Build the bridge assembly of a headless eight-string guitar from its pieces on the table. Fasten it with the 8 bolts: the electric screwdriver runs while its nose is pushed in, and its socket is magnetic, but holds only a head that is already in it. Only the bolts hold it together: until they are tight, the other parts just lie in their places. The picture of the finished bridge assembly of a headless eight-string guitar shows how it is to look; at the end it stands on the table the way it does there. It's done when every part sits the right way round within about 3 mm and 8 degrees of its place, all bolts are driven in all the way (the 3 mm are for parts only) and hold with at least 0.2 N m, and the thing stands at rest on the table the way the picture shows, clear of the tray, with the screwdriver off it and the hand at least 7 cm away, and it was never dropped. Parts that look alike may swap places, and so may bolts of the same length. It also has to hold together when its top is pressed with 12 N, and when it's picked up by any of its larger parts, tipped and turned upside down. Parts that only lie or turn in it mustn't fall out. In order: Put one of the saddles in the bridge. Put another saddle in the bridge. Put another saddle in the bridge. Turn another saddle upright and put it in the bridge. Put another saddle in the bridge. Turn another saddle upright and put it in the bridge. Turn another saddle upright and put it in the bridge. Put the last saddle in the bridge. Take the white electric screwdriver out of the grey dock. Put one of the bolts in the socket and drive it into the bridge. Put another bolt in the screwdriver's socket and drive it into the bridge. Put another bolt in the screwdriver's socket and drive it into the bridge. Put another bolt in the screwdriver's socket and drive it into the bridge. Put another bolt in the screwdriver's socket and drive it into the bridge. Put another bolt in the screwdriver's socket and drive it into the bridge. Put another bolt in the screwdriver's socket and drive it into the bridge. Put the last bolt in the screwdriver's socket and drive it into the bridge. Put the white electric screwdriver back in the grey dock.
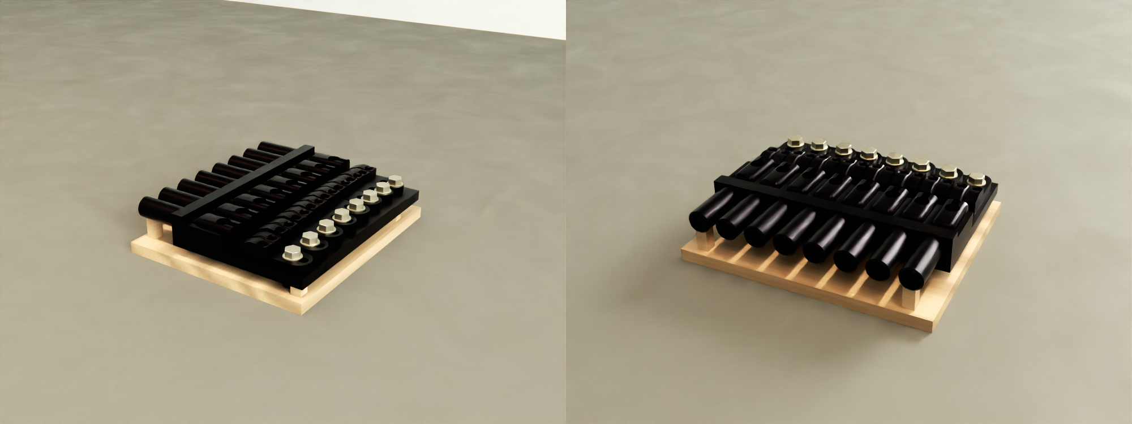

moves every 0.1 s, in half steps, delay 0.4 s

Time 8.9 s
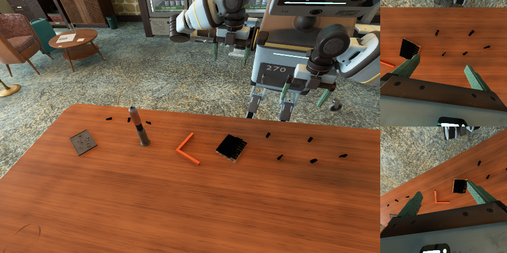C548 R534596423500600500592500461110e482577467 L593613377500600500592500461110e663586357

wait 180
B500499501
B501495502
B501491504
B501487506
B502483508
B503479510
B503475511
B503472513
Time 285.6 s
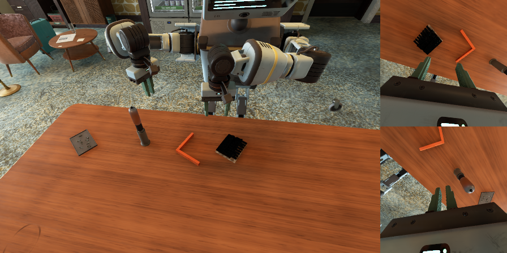C548 R452610394501600500439501421012e412583454 L516617371500600500400500494062e589579386

hold
hold
hold
hold
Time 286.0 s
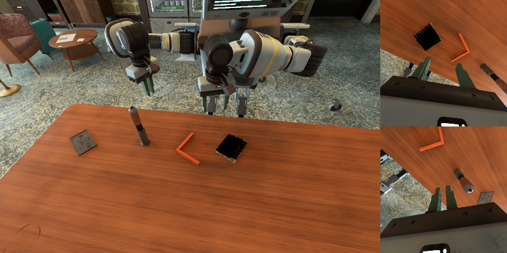C548 R452610394501600500439501421012e412583454 L515614371501600500401501488062e587577388

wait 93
B500499500
B500497500
B500493500
B500489500
B500485500
B500481500
B500478500
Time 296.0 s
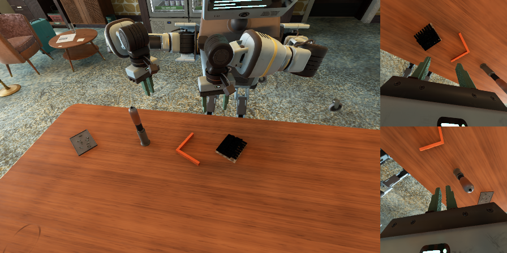C548 R452610395500600501439501421012e410583455 L514614371500600500401500488062e586577388

B500475500
B500472500
B500470500
B500468500
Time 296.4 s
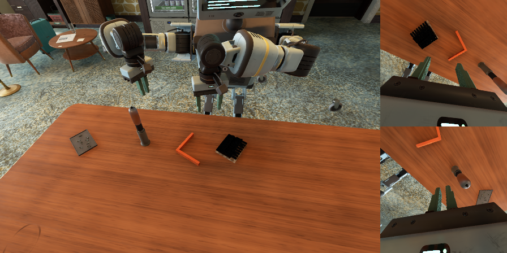C548 R445610396500600500439501421012e403583456 L507614372500600500401500488062e579577389

B500465500
B500463500
B499462500
B499462500
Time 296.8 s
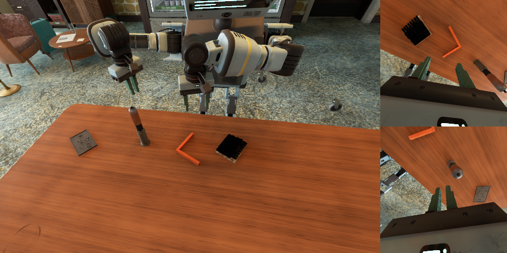C548 R434610398501600500439501421012e394583457 L497614374500600500401500488062e569577391

B500461500
B500461500
B500461500
B500462500
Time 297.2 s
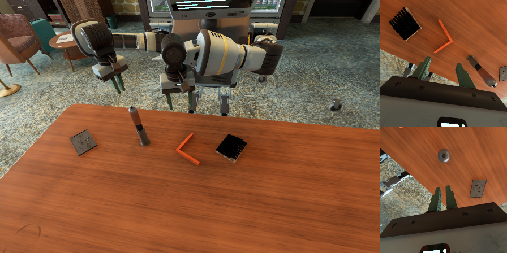C548 R417610401501600501439501421012e374583461 L479614377500600500401500488062e550577394

B500463500
B500464500
B500465500
B500468500
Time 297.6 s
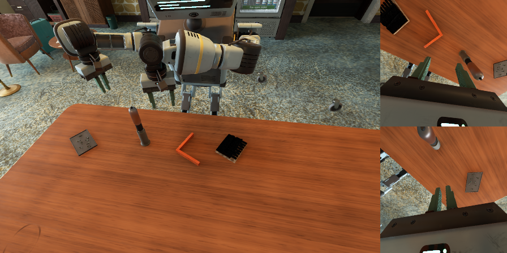C548 R400610404501600500439501421012e358583464 L463614380501600500401501488062e534577397

B500470500
B500473500
B500476500
B500480500
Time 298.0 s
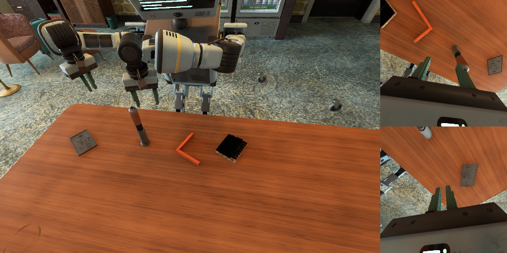C548 R385610406501600500439501421012e343583466 L448614382501600500401501488062e519577400

B500483500
B500486500
B500490500
B500494500
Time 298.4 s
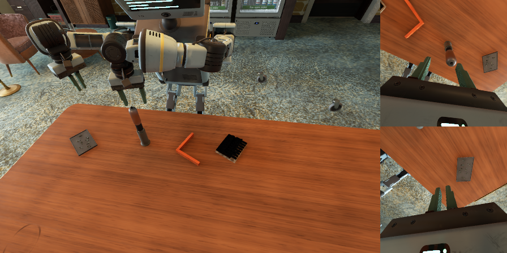C548 R374610408501600500439501421012e333583468 L436614384501600500401501488062e508577401

hold
hold
hold
hold
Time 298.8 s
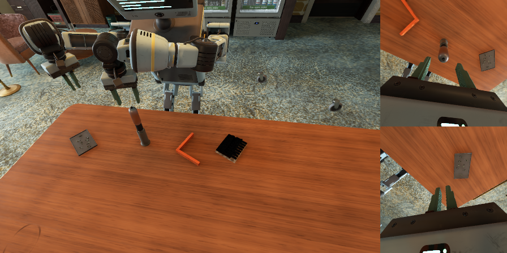C548 R368610409501600500439501421012e328583469 L431614385501600500401501488062e504577402

hold
hold
hold
hold
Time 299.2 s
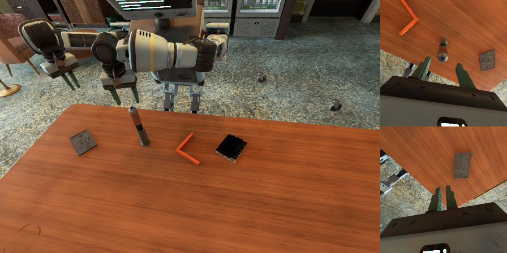C548 R369610409501600500439501421012e328583469 L431614385500600500401500488062e504577402

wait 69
R496506498 L500506500500502500500
R491516496 L500514500500508500500
R481534489500502500500 L502520501500518500500
R471552482500504500500 L502524501500532500500
R461570479500506500500 L502526501500544500500
R454580476500510500500 L500526500500550500500
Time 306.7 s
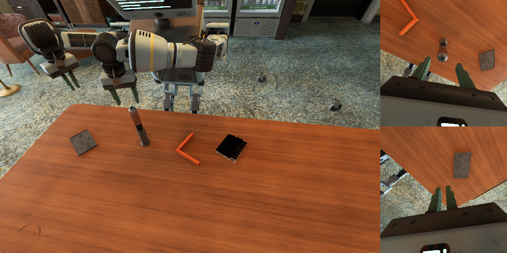C548 R368611409501600501439501421012e328583469 L431614385500600500401500489062e504578402

R450584474500512500500 L500524500500552500500
R450586474498512499500 L502526501502552501500
R451586472497512501500e496522505 L502526501502552501500
R451586472499512502500 L502526501500554500500
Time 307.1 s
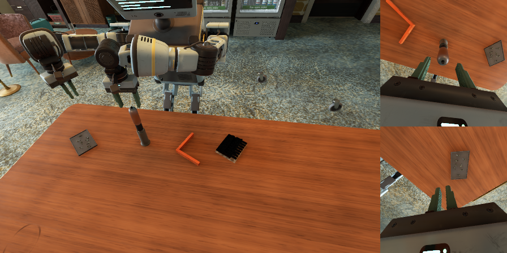C548 R363621405501600501437501423012e327588470 L432619385500600500401500510062e505580401

R457582475499510502500 L502526501500554500500
R466578479500508500500 L500526500500552500500
R478560485 L500526500500552500500
R490540493 L500526500500554500500
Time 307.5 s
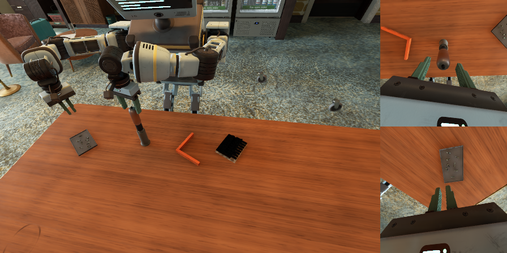C548 R352640400501600500430501429012e325594472 L432624386500600500412500547062e506584400

R499522497497500501500 L500526500499554502500
L500526500499552502500
L500526500500548500500
L500524500500542500500
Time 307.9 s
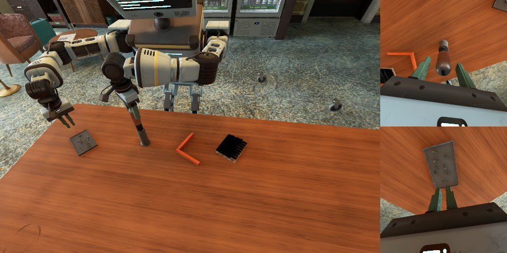C548 R344657395501600501426501433012e326599470 L432631386500600500441500581062e507589399

R500500500 L500522500500530500500
L502518501500518500500
L500512500
L500506500500502500500
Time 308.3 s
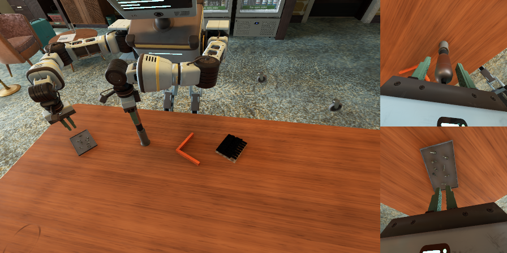C548 R344659395500600500426500433012e326600470 L432636386500600500475500597062e507592398

hold
L500500500
hold
hold
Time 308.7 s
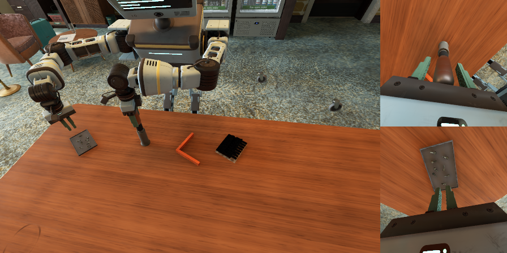C548 R344659395500600500426500433012e326600470 L432640386500600500487500599062e508594398

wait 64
L500504500
L500508500
hold
L500502500500500500460
L500502500500500500460
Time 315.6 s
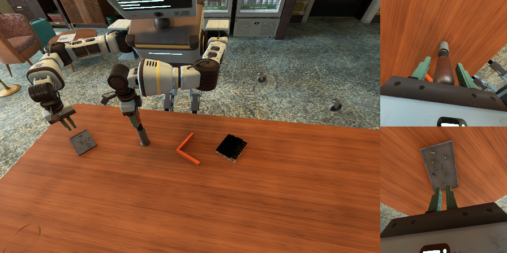C548 R344659395500600500426500433012e326600470 L432640386500600500487500599062e508594398

L500502500500500500460
L500502500500500500460
hold
hold
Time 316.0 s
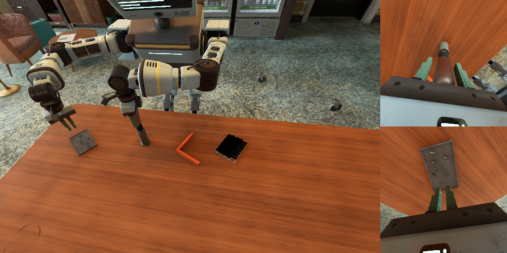C548 R344659395500600500426500433012e326600470 L432640386500600500487500599040e508594398

R500502500500500500505
R504510502500496500500 L500492500
R508522502500490500500 L500478500
R516540503500476500497 L500448500
R524556505500462500500 L500422500
R523560507500462500500 L500404500
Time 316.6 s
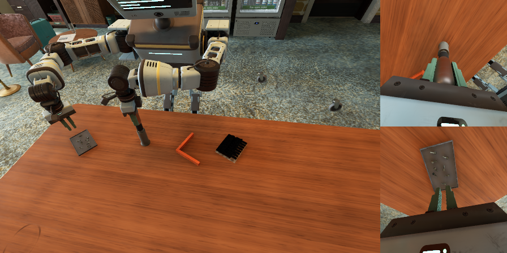C548 R345659395500600500426500433017e326600470 L432640386500600500487500599034e508594398

R518554504500470500500e504512491 L502398501500498500500e494428517
R513542502500484500500 L518406500500484500500
R506530501 L537422498500464500500e532436511
R502522501 L551450496500442500500e550444507
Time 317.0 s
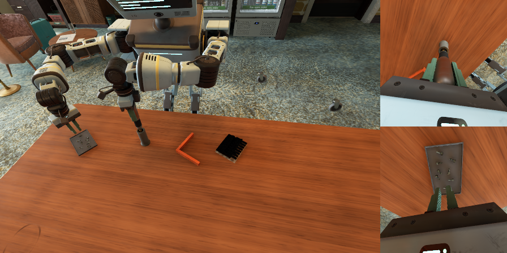C548 R348669396500600500442500419014e326604469 L432629386500600500487500599034e507586399

R500514500 L557474497500424500500
R500510500 L560488496500416500500
R501512503 L561496494501416498500
R500506500 L558498495500416500500
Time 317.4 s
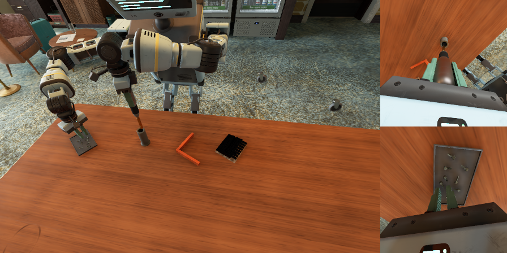C548 R350677396500600500450501413014e327606468 L437611385499600500469500595034e512573401

L558500495500414500500e559484506
L558500495500414500500
L560500496500416500500
L564500496500432500500
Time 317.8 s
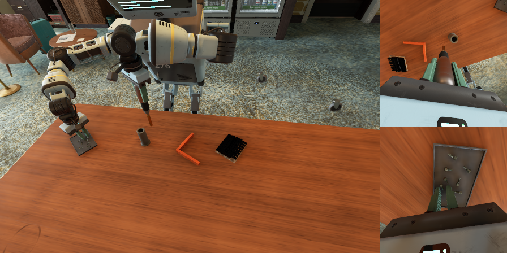C548 R351679396500600500450501413014e327606467 L450609384500600500420500560034e525570401

L571504495501454498500
L557502497501476498500
L538502496
L519500498500500500500
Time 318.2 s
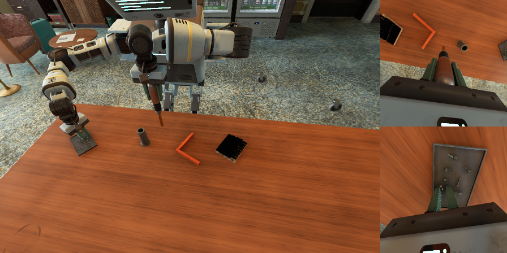C548 R350679396500600500450500413014e327607468 L463609384499600499400499502034e538567403

hold
hold
hold
hold
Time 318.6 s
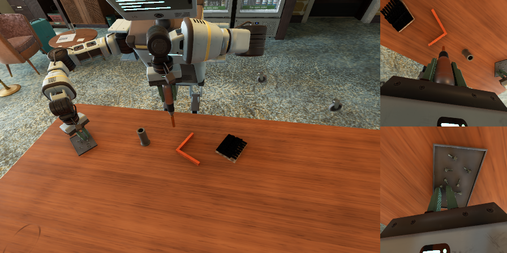C548 R351679396500600500450500413014e327607468 L473610383500600500401500486034e547568404

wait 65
R500500500500500500486
hold
hold
hold
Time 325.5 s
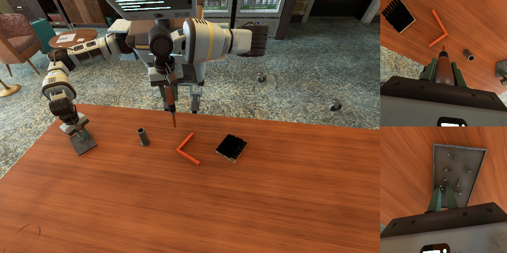C548 R351679396500600500450500413014e327607467 L474610383500600500401500487034e547568404

hold
R500494500
R499484502
R501462503
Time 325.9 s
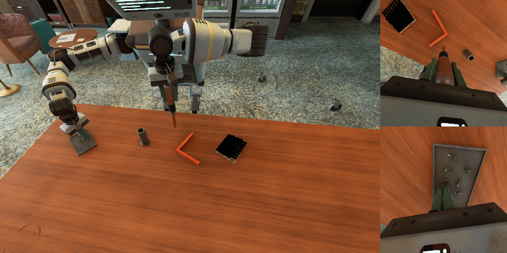C548 R351679396500600500450500413003e327607467 L474610383500600500401500487034e547568404

R505436504e497472507
R511416510
R522404519
R530406530
R533412532
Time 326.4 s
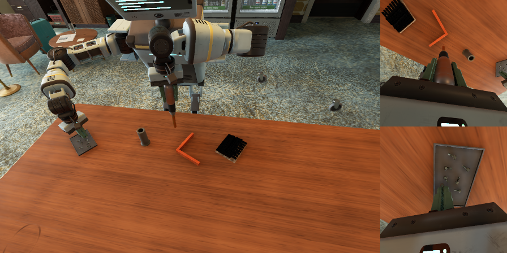C548 R351675396500600500450500413003e326606468 L474610383500600500401500487034e547568404

R531432528
R522454519
R511478510
R505492504
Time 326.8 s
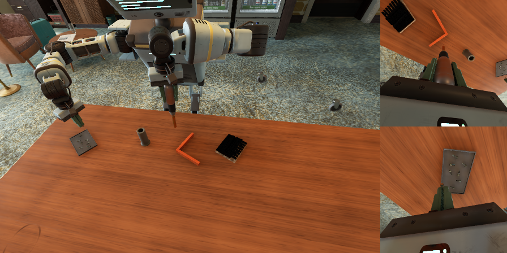C548 R356654401500600500450500413003e325598473 L474610383500600500401500487034e547568404

hold
hold
hold
hold
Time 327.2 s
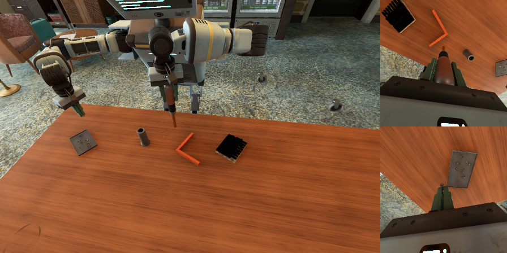C548 R359645405500600500450500413003e325596473 L474610383500600500401500487034e547568404

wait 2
B500502500
B500505501
B500511502
B501517503
R503498499 B501522504
B501526505
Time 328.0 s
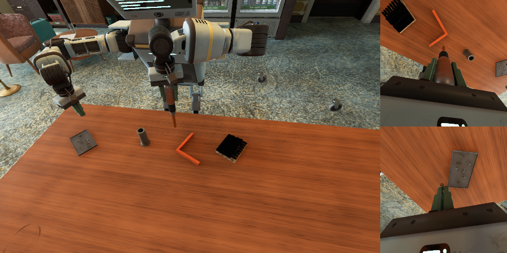C548 R360646405501600500450500413003e325596473 L474610383500600500401500487034e548568404

B501529506
B501533507
B501535507
B501536507
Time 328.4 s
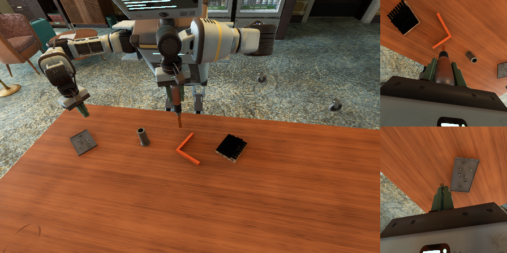C548 R368646402500600500451501413003e334596470 L483610381500600500401500486034e557568403

B501536507
B501536507
B501535506
B501533506
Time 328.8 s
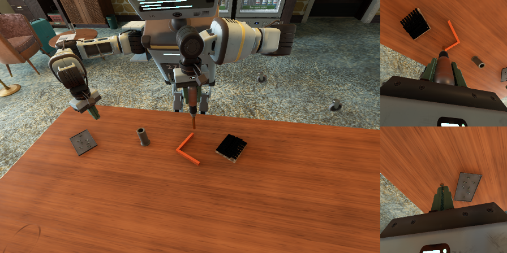C548 R385645397500600500453500412003e350596464 L500610379500600500401500484034e574568402

B501531506
B501527505
B501522504
B501517504
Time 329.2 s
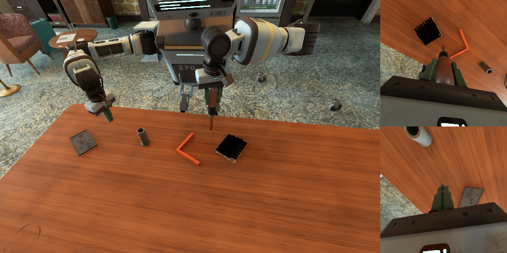C548 R402645393500600500454500411003e365596459 L517610376500600500402500482034e591568401

B501512503
B500507501
hold
hold
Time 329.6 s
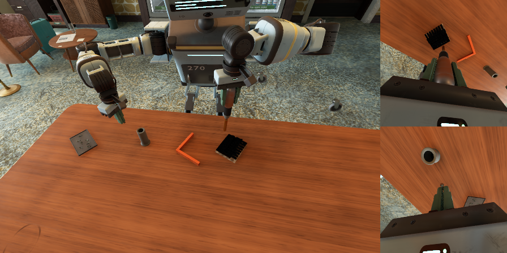C548 R415645389500600500456500410003e376596455 L530610375500600500402500481034e602568401

hold
hold
hold
hold
